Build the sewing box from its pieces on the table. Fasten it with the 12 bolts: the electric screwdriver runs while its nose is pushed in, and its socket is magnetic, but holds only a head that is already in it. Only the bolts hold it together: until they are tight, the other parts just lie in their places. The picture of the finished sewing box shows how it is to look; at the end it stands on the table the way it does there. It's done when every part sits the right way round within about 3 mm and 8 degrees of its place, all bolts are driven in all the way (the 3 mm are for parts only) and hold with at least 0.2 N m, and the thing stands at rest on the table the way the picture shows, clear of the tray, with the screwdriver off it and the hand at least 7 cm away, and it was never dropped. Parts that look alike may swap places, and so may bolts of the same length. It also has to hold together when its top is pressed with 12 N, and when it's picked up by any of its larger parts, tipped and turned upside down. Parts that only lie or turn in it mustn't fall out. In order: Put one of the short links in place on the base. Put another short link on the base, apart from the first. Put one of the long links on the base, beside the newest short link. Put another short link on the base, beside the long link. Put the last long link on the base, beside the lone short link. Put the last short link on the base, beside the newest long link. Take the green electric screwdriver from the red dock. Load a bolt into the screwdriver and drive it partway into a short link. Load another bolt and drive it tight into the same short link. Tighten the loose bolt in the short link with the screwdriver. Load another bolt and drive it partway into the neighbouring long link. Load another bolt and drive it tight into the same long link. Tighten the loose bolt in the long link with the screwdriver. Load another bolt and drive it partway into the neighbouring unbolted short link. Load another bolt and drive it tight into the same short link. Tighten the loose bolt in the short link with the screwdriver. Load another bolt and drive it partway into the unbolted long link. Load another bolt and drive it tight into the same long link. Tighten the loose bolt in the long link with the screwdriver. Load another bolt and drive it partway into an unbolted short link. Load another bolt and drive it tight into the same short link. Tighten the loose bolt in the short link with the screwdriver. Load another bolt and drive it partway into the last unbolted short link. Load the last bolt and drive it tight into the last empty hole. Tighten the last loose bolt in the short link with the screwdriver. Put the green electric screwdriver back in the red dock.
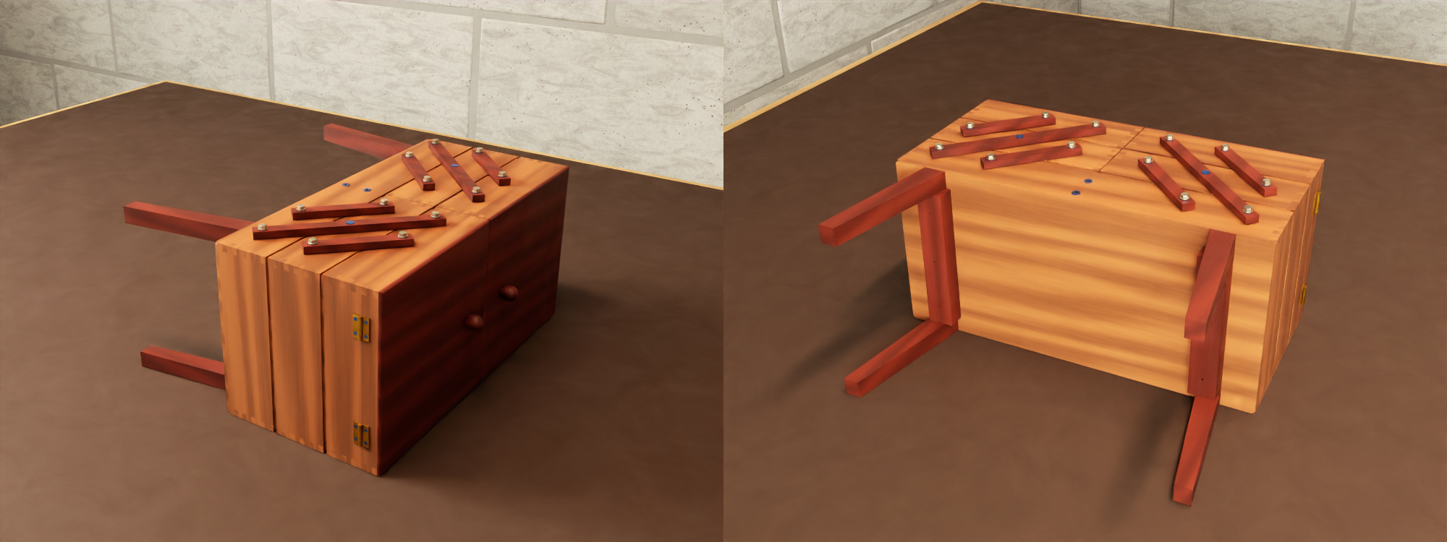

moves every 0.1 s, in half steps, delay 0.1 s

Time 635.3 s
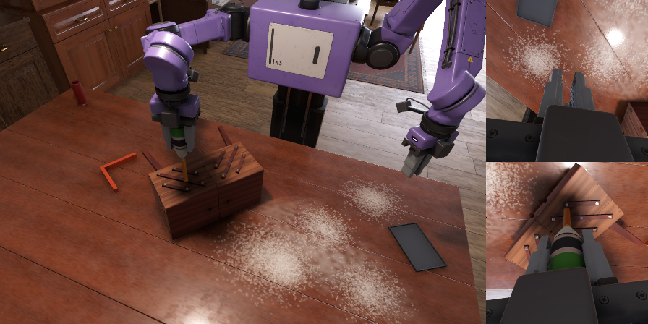C544 R466620384498600499400498510037e447591463 L605637382500600499406500467014e619531447

R500454500
R502468502
hold
hold
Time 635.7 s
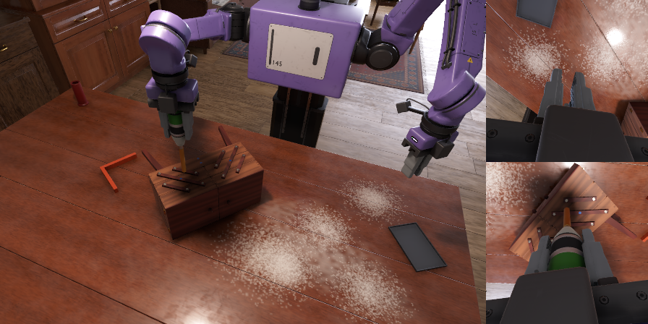C544 R466613384498600499400498510037e448587462 L605637382500600499406500467014e619532448

hold
hold
hold
hold
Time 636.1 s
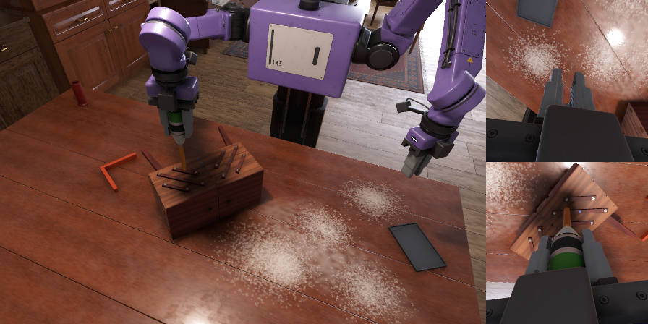C544 R466613384498600499400498510037e448586462 L605637382500600499406500467014e619532448

hold
hold
R500498500
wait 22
R502498500 L502500502 B500500503
R509498495500498500500 L508500503 B500500510
R520498487500496500500 L521500510500496500500 B500500520
R536496478500492500500 L538500515500492500500e487492516 B500500531
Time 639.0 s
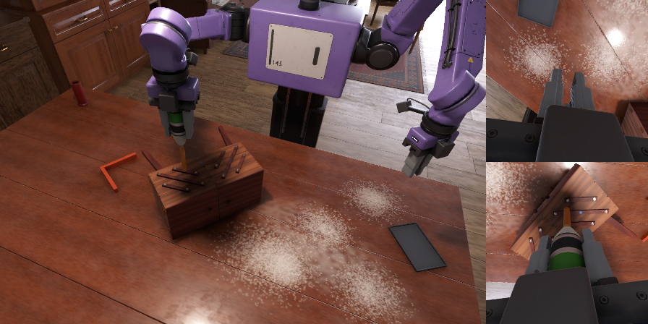C544 R467613383498600499400498509037e449587461 L606637382500600499406500466014e620532448

R552496470500490502500 L551500521500490500500e468488519 B500500541
R560496468500488502500 L556500526500488500500e454486518 B500500551
R560496470500488502500 L554500528500488500500e457488515 B500500559
R557496475498488500500 L550500529500488500500e464492510 B500500566
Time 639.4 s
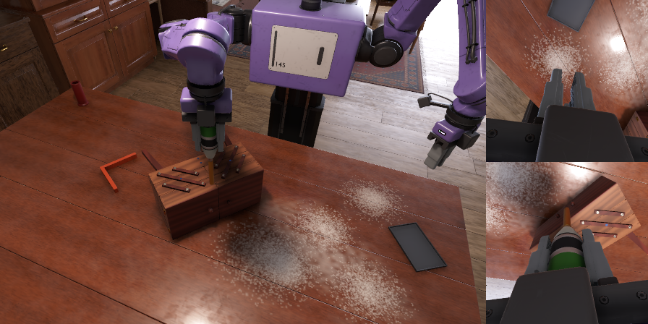C544 R493613369498600500401498490037e468586442 L630637394501600499414500449014e623530461

R554496481498490500500 L543500530500490500500e470494507 B500500572
R549496486498490500500 L538498529500490500500e477496506 B500500577
R544496491 L532498528500492500500e481496505 B500500582
R537496496500494500500 L524500526500492500500 B500500584
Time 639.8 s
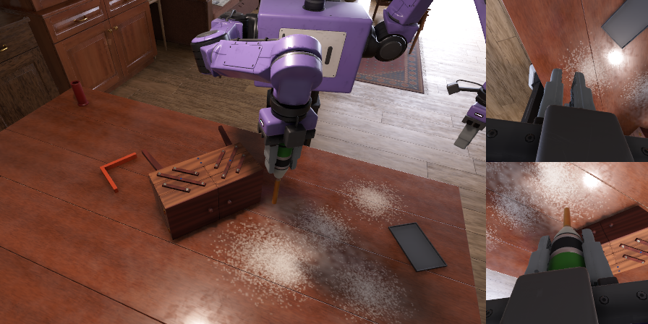C544 R533613358498600499407498464037e493585424 L658637417501600499430500428014e629529477

R531496499500494500500 L518500523e488498500 B500500586
R522496502 L511500518 B500500586
B500500585
R504498503 B500500583
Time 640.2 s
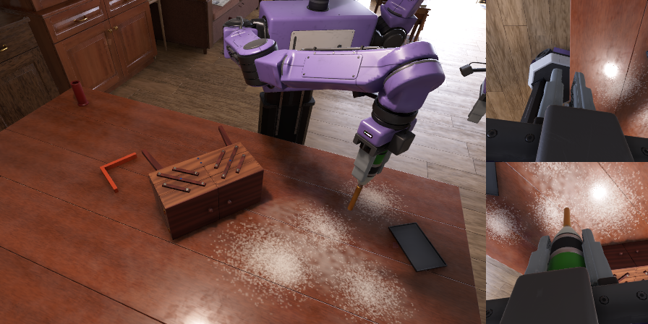C544 R576613357498600499420498440037e522584413 L681637449501600499452500412014e634529495

R494498501 L496498497 B500500579
R484498497500502500500 L493498491500502500500 B500500574
R475498494500504500500 L491498480500504500500e506500501 B500500567
R467498490500506500500 L489498472500506500500e511500504 B500500560
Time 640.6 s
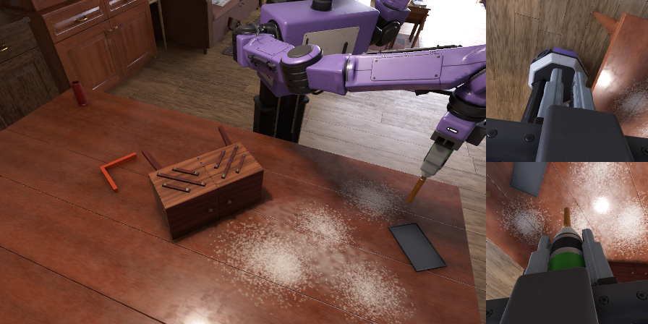C544 R606613364499600498433498426037e538584408 L691637474501600500470500405014e636529508

R460498487500508498500 L488498463500508498500e515502509 B500500552
R454498484500510498500 L489498459500508498500e517504509 B500500543
R449496481500510500500 L488498453500510500500e520504512 B500500534
R443496478500510500500 L487498447500510500500e526506515 B500500523
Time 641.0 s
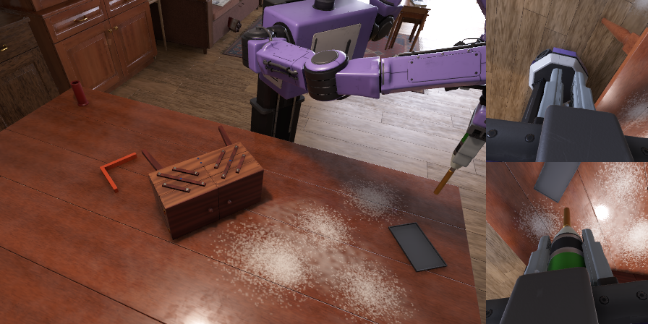C544 R624613372500600498442498418037e549585402 L695637491501600500482500402014e638529524

R437496475500512500500 L488500443500512500500e530508515 B500500513
R436498473500512500500 L488500441500512500500e530510511 B497500504
R440498473502512500500 L487500445500512500500e527510507 B487500500
R451498481502510500500 L488498455498510500500 B473500499
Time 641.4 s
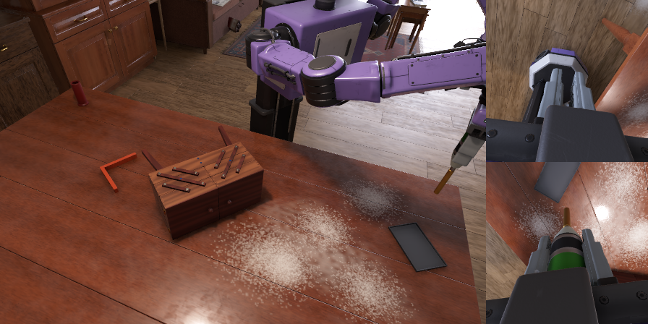C544 R619613370499600497440498420037e542586399 L694637487501600500479501402014e641531529

R462492495 L488496476e524508514 B459500499
B448500499
R484488507 L493494503e506500503 B440500499
R495494505 B435500499
